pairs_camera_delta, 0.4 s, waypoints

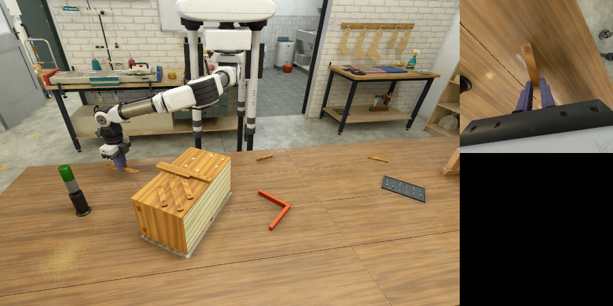R -440 57 941, -2 84 54, 27 -51 81, 15. Base. Camera 1380, 2 -84 -54

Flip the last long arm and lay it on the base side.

position x=+47 y=-39 z=-72 rotation rx=+0.9 ry=-35.0 rz=-22.7 grip=-6 | base forward=+0 left=+0 turn_left=+0.0
